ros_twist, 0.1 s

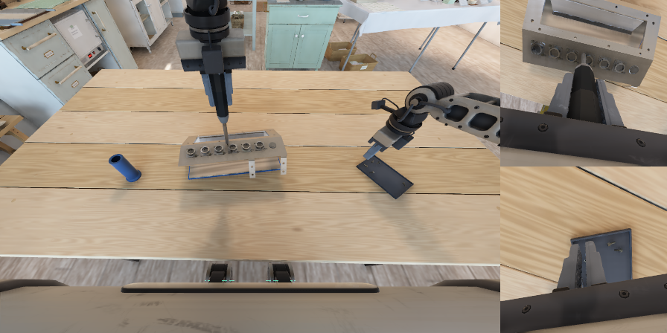R 464 -392 58, 4 4 -100, 57 -82 0, 7. L 454 66 266, 1 0 -100, 13 -99 0, 28. Base. Head 0 55. Camera 112 0 491, 57 0 -82, 0 -100 0

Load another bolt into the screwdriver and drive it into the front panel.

right_twist: {linear: {x: 0.010, y: -0.014, z: -0.078}, angular: {x: -0.05, y: 0.01, z: -0.06}}
right_gripper: {position: 0.009}
left_twist: {linear: {x: 0.000, y: 0.000, z: 0.000}, angular: {x: 0.00, y: 0.00, z: 0.00}}
left_gripper: {position: 0.000}
cmd_vel: {linear: {x: 0.000, y: 0.000}, angular: {z: 0.00}}
head: {pan: 0.00, tilt: 0.00}
